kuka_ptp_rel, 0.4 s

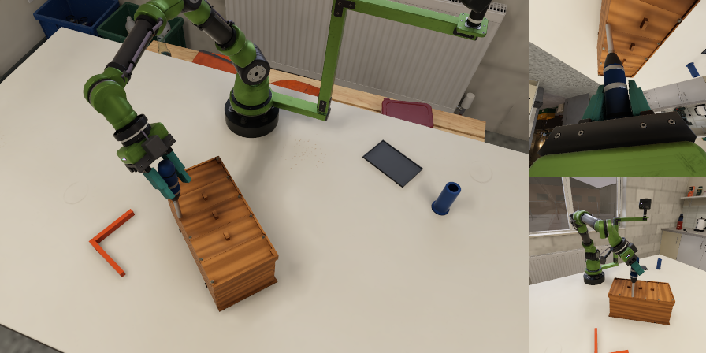R joints 46 30 51 78 -10 87 -104, 478 32 292, 16 60 -79, -97 26 0, 38. Camera 871 370 1014, -54 -20 -82, -36 93 1

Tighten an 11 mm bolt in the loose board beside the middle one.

PTP_REL {A1 0.00, A2 0.13, A3 -0.05, A4 -0.06, A5 -0.07, A6 0.00, A7 -0.08}
GRIP(28.3)
